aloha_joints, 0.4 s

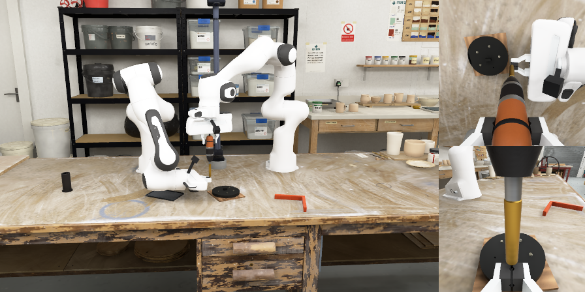R joints -11 40 23 127 75 74 18, 459 -70 85, -29 95 -9, 96 29 0, 2. L joints 24 11 23 117 -5 54 67, 457 -61 260, 0 0 -100, 28 -96 0, 32. Camera 2013 -113 618, -97 6 -24, 6 100 0
[0.425, 0.186, 0.404, 2.040, -0.089, 0.939, 1.164, 0.40, -0.184, 0.702, 0.398, 2.216, 1.306, 1.287, 0.319, 0.02]

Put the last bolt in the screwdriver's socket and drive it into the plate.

[0.376, 0.188, 0.454, 2.044, -0.095, 0.931, 0.580, 0.00, -0.186, 0.700, 0.397, 2.215, 1.304, 1.292, 0.321, 0.00]
